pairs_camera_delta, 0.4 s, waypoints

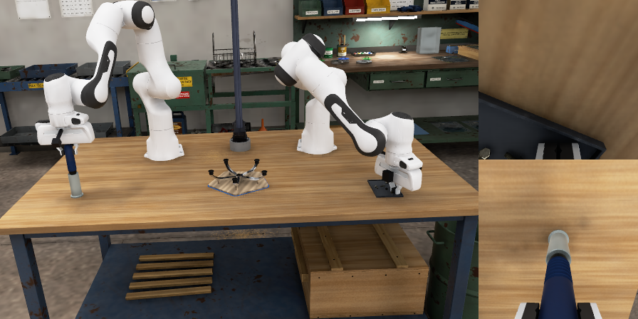R -637 -30 1702, 4 93 36, -100 4 1, 31. L 570 111 1665, 4 93 36, 41 31 -86, 3. Camera 1493, -4 -93 -36

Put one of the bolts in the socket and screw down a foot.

R: position x=-1 y=-21 z=-7 rotation rx=+0.0 ry=+0.0 rz=-0.1 grip=-31 | L: position x=-6 y=-18 z=-7 rotation rx=-0.3 ry=-0.1 rz=+0.3 grip=-3
